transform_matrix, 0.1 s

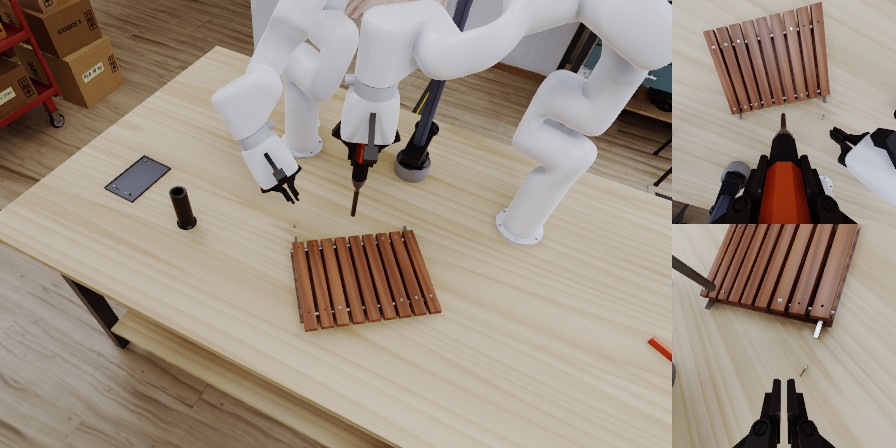R 326 -221 98, 2 57 -82, 77 -53 -35, 6. L 324 -55 300, -1 -1 -100, 41 -91 1, 31. Camera 958 134 887, -59 -21 -78, -42 90 8
right matrix: 0.636 0.771 0.022 0.326 0.625 -0.531 0.572 -0.221 0.453 -0.350 -0.820 0.098; gripper: 0.006
left matrix: 0.914 0.405 -0.010 0.324 0.405 -0.914 -0.013 -0.055 -0.015 0.008 -1.000 0.300; gripper: 0.031

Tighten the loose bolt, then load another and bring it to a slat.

right matrix: 0.797 0.603 -0.038 0.329 0.582 -0.751 0.313 -0.214 0.160 -0.271 -0.949 0.096; gripper: 0.009
left matrix: 0.914 0.406 -0.011 0.325 0.406 -0.914 -0.009 -0.025 -0.013 0.004 -1.000 0.297; gripper: 0.000
